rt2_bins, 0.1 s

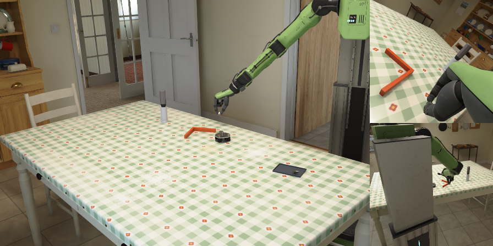R 361 -607 87, 9 -13 -99, 45 -88 16, 0, tips 15 37 124, 16 58 125, 6 44 67, -10 41 60. Base. Camera 2034 426 686, -75 -57 -32, -59 80 -5

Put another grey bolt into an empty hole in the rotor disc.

0 130 129 128 128 128 129 254 128 128 128 128 128 128 128 128 128 128 128 128 128 128 128
